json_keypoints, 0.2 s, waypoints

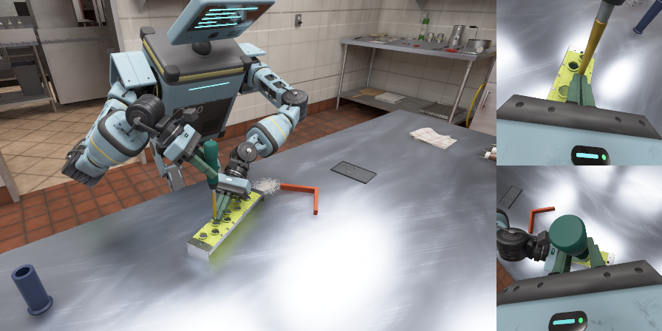R 575 -230 222, 48 54 -70, 75 -66 0, 29. L 567 -221 64, 43 -74 -52, -87 -50 -1, 2. Base. Camera 1145 -542 601, -70 52 -49, 60 80 0
{"right": {"points": [518.1, -293.8, 305.7, 557.1, -213.2, 222.0, 593.7, -245.8, 222.1]}, "left": {"points": [515.4, -132.0, 126.1, 557.5, -226.2, 63.9, 576.2, -215.4, 64.0]}, "base": [0.0, 0.0, 0.000]}

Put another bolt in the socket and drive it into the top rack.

{"right": {"points": [527.7, -301.8, 305.7, 566.5, -224.3, 222.1, 583.2, -235.2, 222.1]}, "left": {"points": [515.7, -132.2, 123.8, 558.2, -225.6, 60.8, 575.6, -215.6, 60.8]}, "base": [0.1, -0.3, 0.000]}
